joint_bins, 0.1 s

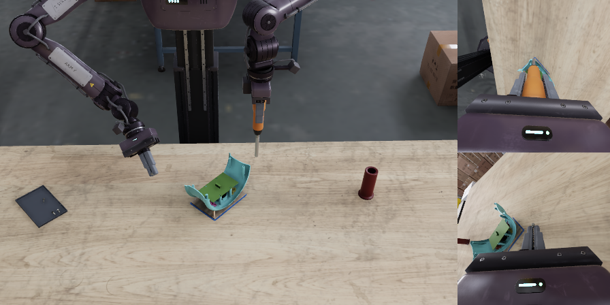R joints 45 55 -114 107 31 -26 -84, 423 -115 97, 69 41 -60, 10 -87 -49, 2. L joints 113 47 -117 117 -74 9 68, 422 195 310, 0 0 -100, 100 1 0, 35. Torso joints 849. Base. Camera 1564 95 1176, -75 1 -66, 2 100 0

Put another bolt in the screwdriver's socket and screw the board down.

127 118 123 124 142 127 95 0 125 115 134 125 129 130 139 0 128 128 128 128
